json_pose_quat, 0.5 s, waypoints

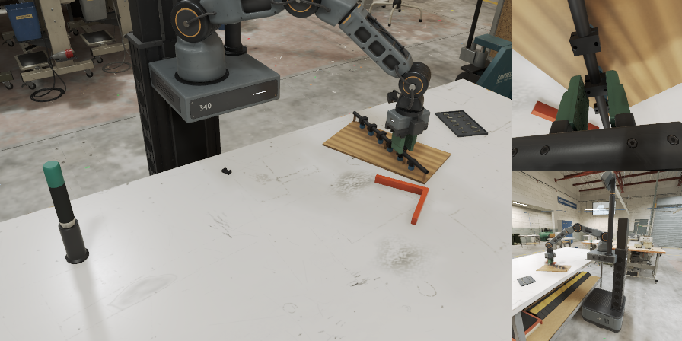R 526 363 54, 0 1 -100, 14 99 1, 23. Base. Camera 1289 -524 732, -72 41 -57, 50 87 -1
{"arm": {"position": [0.526, 0.363, 0.054], "rotation": [0.001, -0.071, -0.997, -0.005], "gripper": 0.023}, "base": [0.000, 0.000, 0.000]}

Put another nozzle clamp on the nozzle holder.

{"arm": {"position": [0.526, 0.364, 0.050], "rotation": [0.000, -0.071, -0.997, -0.006], "gripper": 0.037}}
